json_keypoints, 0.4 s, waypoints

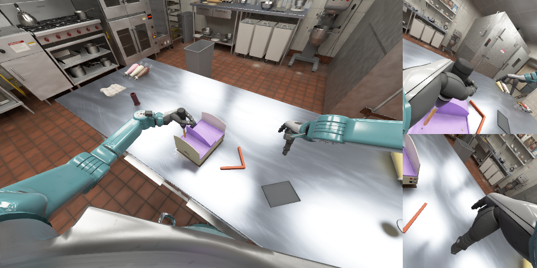R 518 -259 210, 0 0 -100, 100 0 0, 71, tips 15 -12 123, 15 106 124, 7 43 74. L 525 135 233, -27 -94 -21, -96 29 -6, 0, tips 15 -44 122, 21 -47 124, 5 -39 121. Base. Head 11 51. Camera 119 15 674, 62 12 -78, 20 -98 0
{"right": {"points": [517.5, -259.2, 329.8, 472.0, -259.2, 209.8, 563.5, -258.9, 209.9], "thumb": [15.4, -11.9, 123.1], "index": [15.5, 105.6, 123.7], "middle": [6.6, 43.5, 74.2]}, "left": {"points": [557.9, 248.0, 257.9, 515.7, 138.2, 232.2, 534.8, 132.4, 233.4], "thumb": [14.8, -44.0, 121.9], "index": [21.2, -47.1, 124.5], "middle": [4.9, -39.3, 121.0]}, "base": [0.0, 0.0, 0.000], "head": [0.197, 0.892]}

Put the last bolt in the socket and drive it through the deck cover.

{"right": {"points": [516.8, -259.2, 330.0, 471.4, -259.2, 209.9, 562.7, -258.8, 210.1], "thumb": [14.8, -11.8, 122.6], "index": [15.4, 105.0, 123.9], "middle": [6.6, 43.5, 74.4]}, "left": {"points": [555.7, 251.4, 253.5, 513.5, 141.7, 227.2, 532.6, 135.9, 228.4], "thumb": [27.8, -74.5, 105.0], "index": [17.3, -13.6, 101.7], "middle": [5.2, -33.4, 117.1]}, "base": [0.2, 0.5, 0.000]}
